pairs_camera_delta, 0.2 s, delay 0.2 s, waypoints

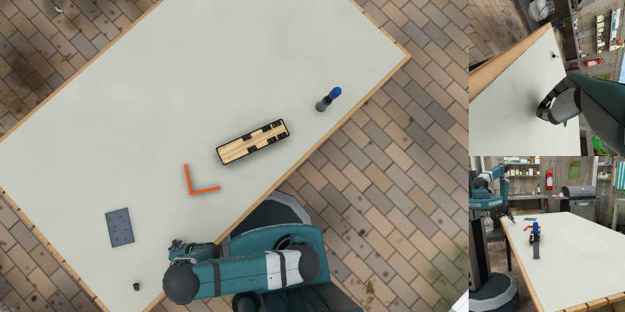R -239 364 1329, -32 -28 91, -82 56 -11, 5, tips 15 33 124, 15 61 125, 7 45 63. Base. Camera 1386, 1 -11 -99

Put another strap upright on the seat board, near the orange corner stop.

position x=-4 y=-1 z=-6 rotation rx=-8.9 ry=-1.2 rz=+8.4 grip=-5 thumb thumb_x=+1 thumb_y=+10 thumb_z=-3 index index_x=+2 index_y=-10 index_z=-3 middle middle_x=+0 middle_y=-1 middle_z=+1 | base forward=+0 left=+0 turn_left=+0.1
